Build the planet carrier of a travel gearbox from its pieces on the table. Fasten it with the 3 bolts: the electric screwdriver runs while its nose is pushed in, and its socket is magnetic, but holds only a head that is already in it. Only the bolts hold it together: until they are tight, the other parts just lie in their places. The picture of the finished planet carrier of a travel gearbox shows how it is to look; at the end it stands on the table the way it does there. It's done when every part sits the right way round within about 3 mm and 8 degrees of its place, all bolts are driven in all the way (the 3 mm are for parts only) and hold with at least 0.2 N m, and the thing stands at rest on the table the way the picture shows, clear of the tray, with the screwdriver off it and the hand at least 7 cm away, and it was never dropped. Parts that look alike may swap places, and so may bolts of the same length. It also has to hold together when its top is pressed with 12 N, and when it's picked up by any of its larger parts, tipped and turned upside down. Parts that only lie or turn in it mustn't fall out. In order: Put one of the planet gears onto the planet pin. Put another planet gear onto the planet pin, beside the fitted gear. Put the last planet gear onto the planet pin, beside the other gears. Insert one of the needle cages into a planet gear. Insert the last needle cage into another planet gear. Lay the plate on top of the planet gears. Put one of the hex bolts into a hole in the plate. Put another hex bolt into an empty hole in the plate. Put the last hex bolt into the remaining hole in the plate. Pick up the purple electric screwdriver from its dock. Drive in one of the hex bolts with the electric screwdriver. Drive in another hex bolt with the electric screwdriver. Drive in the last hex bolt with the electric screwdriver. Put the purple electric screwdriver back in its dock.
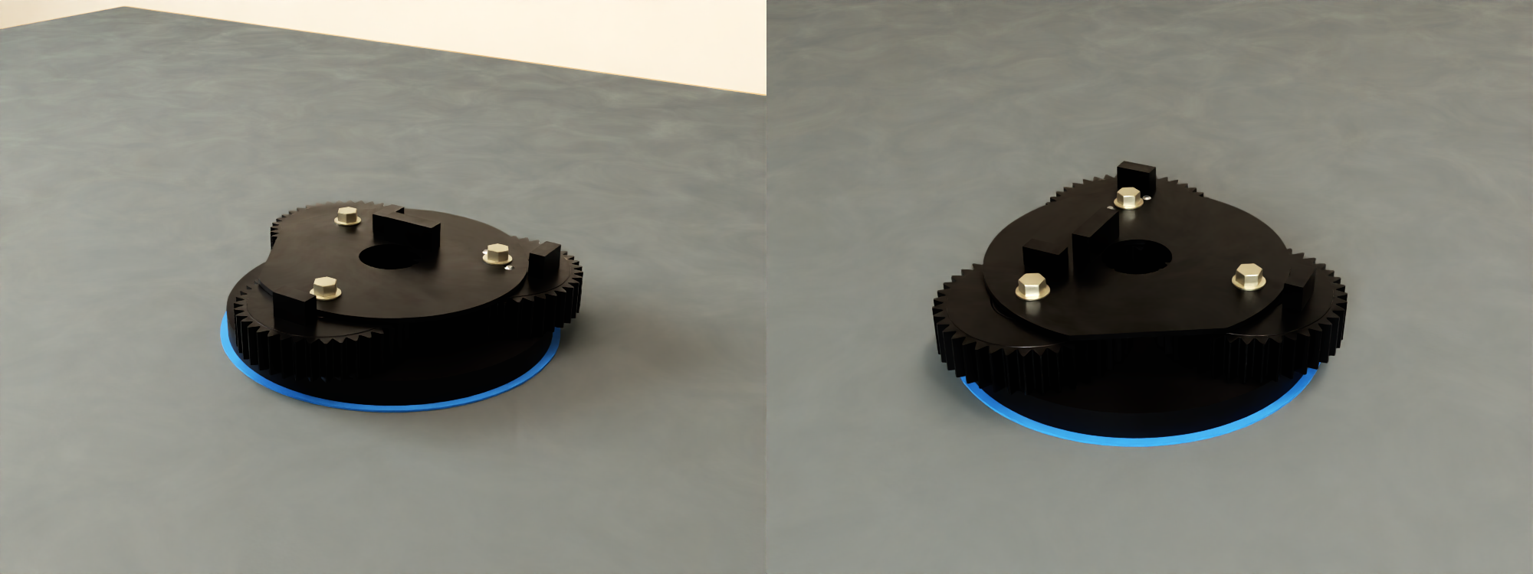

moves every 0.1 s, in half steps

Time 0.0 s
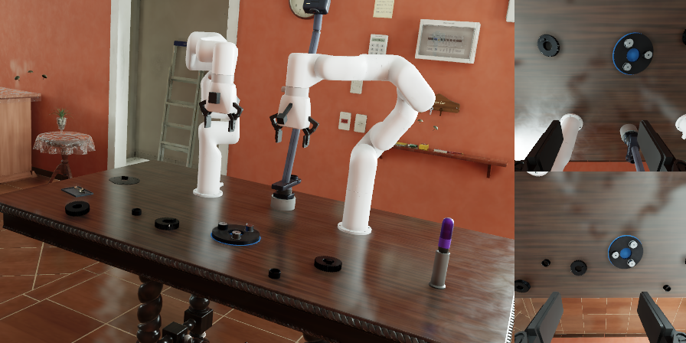C513 R472573715501600500588499452089e455519820 L533576688500600501413500548089e634525720

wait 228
L500500500500500500460
R495502503500504500500 L503504497500496500460
R486504507500508500500 L508510491500490500460
R473506511500516500500 L511520480500482500460
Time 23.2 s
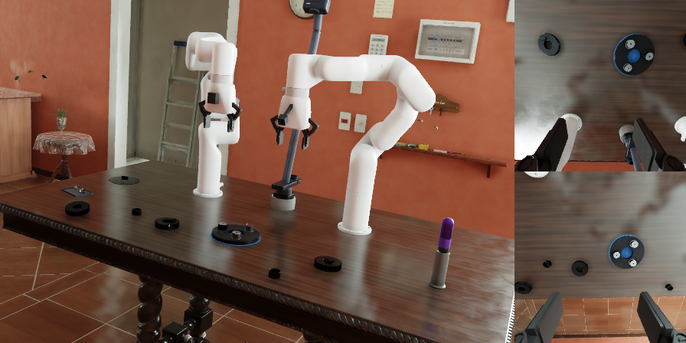C513 R471573716501600500586499449089e455519820 L534577688500600501411500545075e634526720

R462508515500522500500 L514528473500476500460
R447512524500532500500 L523538462500466500460
R435516529500538500500 L531546453500456500465
R419522535500546500500 L539556444500448500500
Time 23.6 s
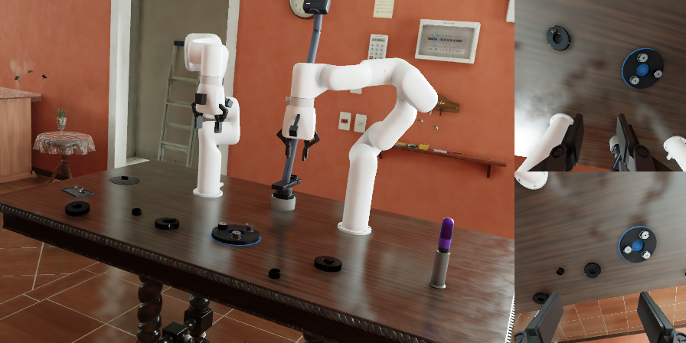C513 R460576720501600500573499431089e453520826 L539585680500600501402500522038e636526723

R414524538500550500500 L540564439500444500500
R409522541500554500500 L542570433499438502500
R406520544500556500500 L544574430499434502500
R409520541500554500500 L542572433499436502500
